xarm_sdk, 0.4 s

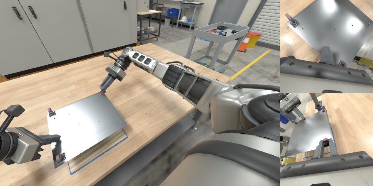R 567 -164 149, -9 83 -55, 99 0 -16, 18. L 427 77 130, 29 -50 -81, -87 -50 0, 0. Base. Head -36 43. Camera 106 -50 509, 59 -44 -68, -59 -80 0
right.set_servo_cartesian([566.9, -163.7, 148.6, -164.0, -55.1, 76.7])
right.set_gripper_position(139)
left.set_servo_cartesian([426.8, 76.9, 129.9, -179.7, -35.6, -60.4])
left.set_gripper_position(0)
base.move(0.0, 0.0, 0.0)
head.move(-36.5, 42.5)

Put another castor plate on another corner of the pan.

right.set_servo_cartesian([572.7, -155.4, 145.0, -163.9, -55.0, 76.7])
right.set_gripper_position(71)
left.set_servo_cartesian([426.8, 76.9, 125.0, -179.9, -35.2, -60.3])
base.move(0.1, 0.1, 0.0)
